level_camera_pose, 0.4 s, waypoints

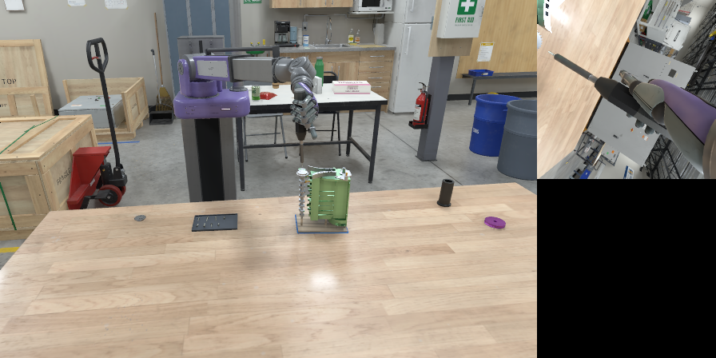R 55 292 990, -66 41 -63, 73 14 -67, 0, tips 66 96 79, 21 43 88, 5 34 82, -11 31 76, -27 38 72. Base. Camera 659, -1 42 91, 100 1 0
R514573497434541437573514433000t500500500i500500500m500500500r500500500l500500500 B500500500

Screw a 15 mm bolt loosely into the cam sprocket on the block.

R518577498436543437575518436000t499499501i500498495m500499494r500500496l500500498
